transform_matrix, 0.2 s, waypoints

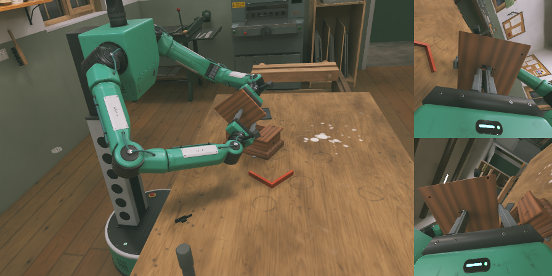R 598 -126 232, 18 96 20, 64 4 -76, 69. L 583 -97 257, -19 -96 -20, -63 -4 78, 7. Base. Camera 738 -1306 801, -23 85 -48, 97 21 -10
right matrix: 0.743 0.644 0.184 0.598 -0.269 0.035 0.963 -0.126 0.613 -0.764 0.199 0.232; gripper: 0.069
left matrix: 0.756 -0.628 -0.185 0.583 -0.268 -0.038 -0.963 -0.097 0.598 0.777 -0.197 0.257; gripper: 0.007
base: 0.000 0.000 0.000

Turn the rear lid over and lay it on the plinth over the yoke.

right matrix: 0.745 0.643 0.179 0.598 -0.263 0.037 0.964 -0.126 0.614 -0.765 0.197 0.233; gripper: 0.060
left matrix: 0.756 -0.629 -0.183 0.583 -0.267 -0.040 -0.963 -0.097 0.598 0.776 -0.198 0.256; gripper: 0.000
base: 0.000 0.001 0.000
